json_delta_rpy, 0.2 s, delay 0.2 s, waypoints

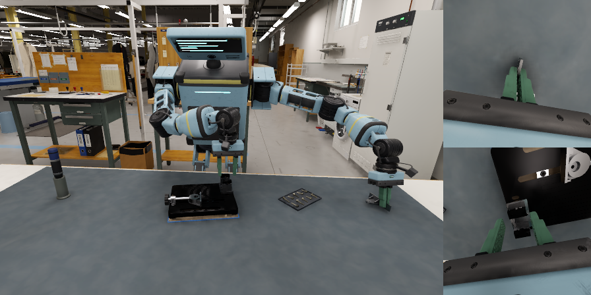R 507 90 879, 0 0 -100, 18 -98 0, 45. L 519 678 780, 25 3 -97, 25 -97 4, 4. Base. Camera 1337 122 1271, -94 -6 -33, -7 100 1

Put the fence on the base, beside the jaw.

{"right": {"position": {"x": -0.1, "y": 0.0, "z": -0.3}, "rotation": {"roll": 0.0, "pitch": -0.5, "yaw": 0.2}}, "left": {"position": {"x": 0.0, "y": -0.1, "z": 20.6}, "rotation": {"roll": 0.0, "pitch": -0.2, "yaw": 0.0}, "grip": 0.00}, "base": {"forward": 0.1, "left": -0.2, "turn_left": 0.0}}
